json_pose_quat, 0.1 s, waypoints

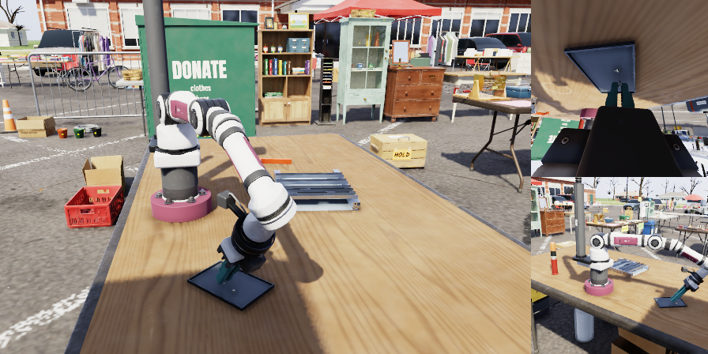R 89 -415 33, -28 54 -80, -89 -46 0, 6. Camera 49 -1078 455, 17 93 -32, 98 -18 0
{"arm": {"position": [0.089, -0.415, 0.033], "rotation": [0.167, -0.809, 0.493, 0.272], "gripper": 0.006}}

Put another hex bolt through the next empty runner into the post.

{"arm": {"position": [0.090, -0.413, 0.032], "rotation": [0.155, -0.838, 0.426, 0.304], "gripper": 0.000}}
